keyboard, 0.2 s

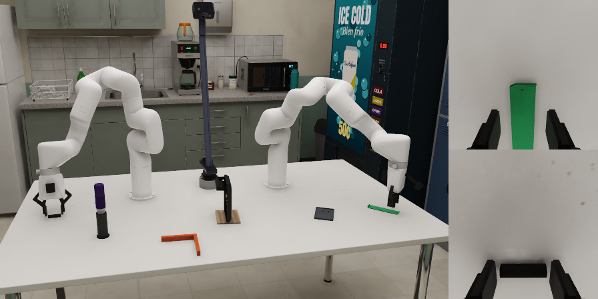R -704 754 1674, 6 98 -18, 96 -1 29, 56. L 724 728 1732, 0 100 0, -57 0 -82, 48. Camera 785, 0 28 96, 100 0 0

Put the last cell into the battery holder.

R> x12
